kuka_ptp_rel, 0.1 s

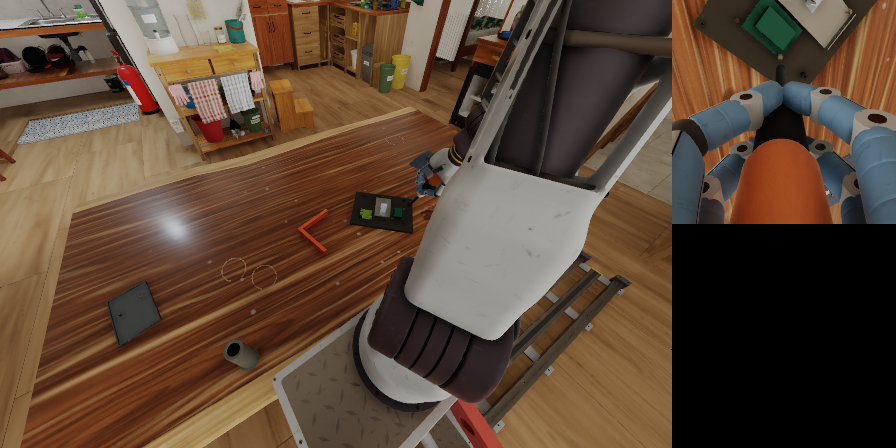R joints 63 21 130 51 22 -106, 560 -378 917, 36 -7 -93, 93 -4 37, 0, tips 20 -7 145, 18 6 146, -18 5 146, -18 -9 146. Torso joints 403. Base. Head -34 50. Camera 278 147 1370, 53 -36 -77, -56 -83 0

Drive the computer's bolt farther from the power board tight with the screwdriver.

PTP_REL {A1 -0.05, A2 -0.01, A3 0.06, A4 0.09, A5 -0.05, A6 -0.06}
GRIP(0.4)
